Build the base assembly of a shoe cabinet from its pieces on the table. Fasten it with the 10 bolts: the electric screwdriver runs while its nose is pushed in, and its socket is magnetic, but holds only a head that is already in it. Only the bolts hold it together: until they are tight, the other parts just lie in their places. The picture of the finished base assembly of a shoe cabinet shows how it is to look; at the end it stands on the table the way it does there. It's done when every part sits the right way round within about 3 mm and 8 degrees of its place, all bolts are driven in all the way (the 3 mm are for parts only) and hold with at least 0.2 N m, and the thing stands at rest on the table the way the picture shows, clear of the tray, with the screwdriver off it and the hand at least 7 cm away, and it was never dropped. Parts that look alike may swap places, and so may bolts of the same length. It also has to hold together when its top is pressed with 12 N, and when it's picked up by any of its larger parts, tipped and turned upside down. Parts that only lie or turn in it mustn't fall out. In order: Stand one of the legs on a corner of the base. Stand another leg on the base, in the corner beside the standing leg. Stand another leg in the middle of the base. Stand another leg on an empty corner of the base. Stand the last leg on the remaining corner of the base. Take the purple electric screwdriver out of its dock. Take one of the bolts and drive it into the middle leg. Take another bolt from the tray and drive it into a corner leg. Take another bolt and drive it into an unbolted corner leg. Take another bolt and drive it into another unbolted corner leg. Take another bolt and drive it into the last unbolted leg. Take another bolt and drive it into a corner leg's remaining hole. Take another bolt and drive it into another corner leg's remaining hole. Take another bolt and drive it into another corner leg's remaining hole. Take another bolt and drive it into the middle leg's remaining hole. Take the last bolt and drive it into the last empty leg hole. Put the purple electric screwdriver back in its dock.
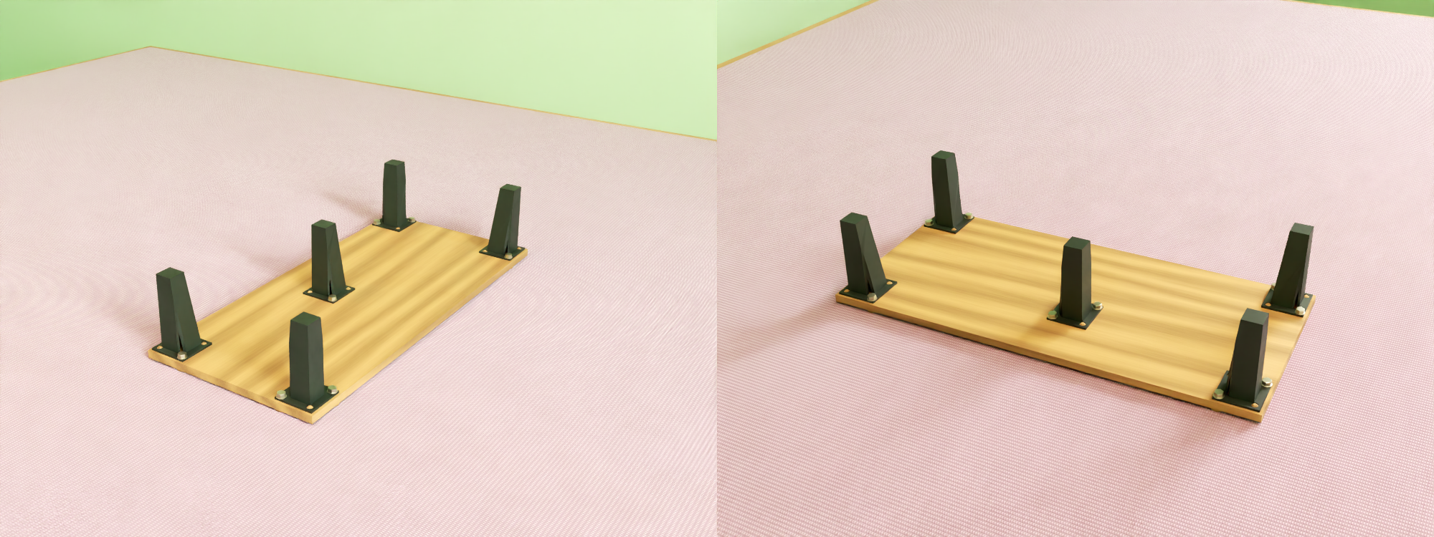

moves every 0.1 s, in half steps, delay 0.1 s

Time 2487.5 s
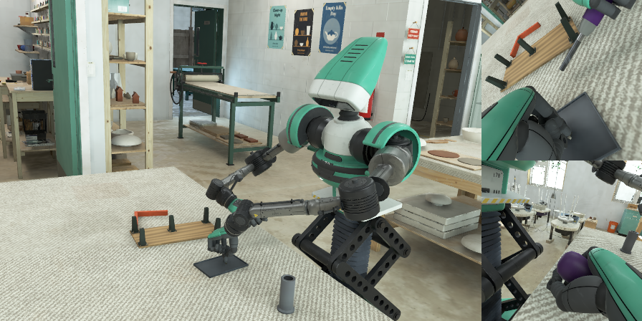C514 R529655628560580502552464422000t535563603i520535571m505536568r491533563l478532559e526618714 L497662574501600499561499421000t521456581i518452625m506457574r490460566l478461560e584589525

L496498486
L498500486
L498500486
L497500484
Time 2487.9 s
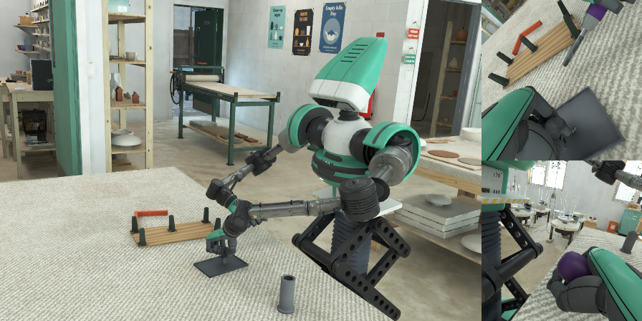C514 R529655628560580502552464422000t535563603i520535571m505536568r491533563l478532559e526618714 L496662571501600499561499421000t521456581i518452625m506457574r490460566l478461560e585589525

L496500486
L496500488
L496498490
Rl500509490 L498500490
